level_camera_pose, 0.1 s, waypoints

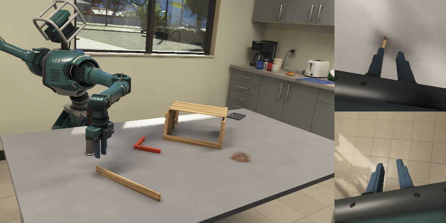R -1111 294 1483, -36 82 -45, -78 0 63, 25. L -221 504 1081, 3 100 6, 49 -7 87, 25. Base. Camera 589, 2 28 96, 100 -8 0
R222574621464582455422500563025 L445626520503600506549493587025 B500500500

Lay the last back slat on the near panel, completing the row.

L447627516501600500556500583025
